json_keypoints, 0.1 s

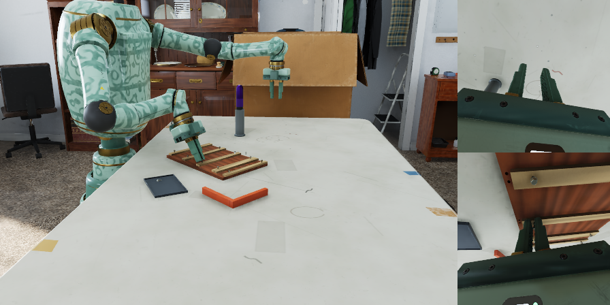R 409 -244 32, 42 -24 -88, 49 87 0, 6. L 650 298 152, 0 0 -100, 97 -26 0, 26. Base. Camera 682 -1514 458, -13 94 -30, 99 13 -1
{"right": {"points": [358.9, -215.4, 136.9, 402.6, -255.6, 31.8, 415.5, -232.9, 31.7]}, "left": {"points": [649.8, 298.0, 272.0, 672.5, 292.0, 152.1, 628.1, 304.0, 151.9]}, "base": [0.0, 0.0, 0.000]}

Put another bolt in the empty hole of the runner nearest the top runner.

{"right": {"points": [359.3, -215.4, 137.4, 399.3, -262.1, 32.3, 419.6, -226.4, 32.2]}, "left": {"points": [650.0, 297.8, 271.9, 672.7, 292.0, 152.0, 628.2, 303.9, 151.9]}, "base": [0.0, 0.2, 0.000]}
